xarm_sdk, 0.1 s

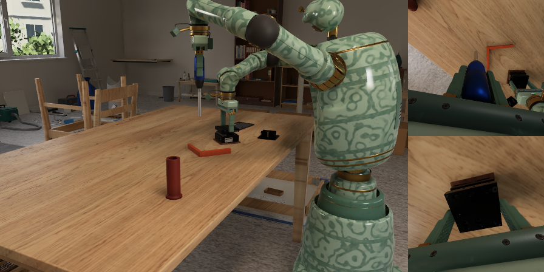R 519 77 65, 0 1 -100, 70 -71 -1, 80. L 502 379 321, 0 1 -100, 50 -86 -1, 34. Base. Camera -71 1533 427, 42 -87 -25, -90 -43 0
right.set_servo_cartesian([518.8, 77.1, 64.7, -179.7, -0.1, 44.7])
right.set_gripper_position(615)
left.set_servo_cartesian([502.0, 379.4, 320.8, -179.5, -0.4, 30.2])
left.set_gripper_position(266)
base.move(0.0, 0.0, 0.0)

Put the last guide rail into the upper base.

right.set_servo_cartesian([518.8, 76.1, 63.5, -179.7, -1.0, 44.4])
right.set_gripper_position(535)
left.set_servo_cartesian([501.7, 379.2, 321.9, -179.7, -0.3, 30.2])
left.set_gripper_position(1)
